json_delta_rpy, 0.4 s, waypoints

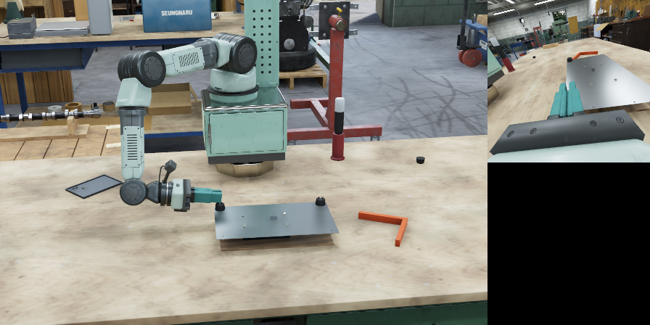R 390 -114 80, 1 99 -12, 100 -1 0, 5. Camera 2013 -197 838, -92 9 -38, 10 99 -2

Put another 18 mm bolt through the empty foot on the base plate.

{"arm": {"position": {"x": 0.1, "y": -0.1, "z": -4.5}}}
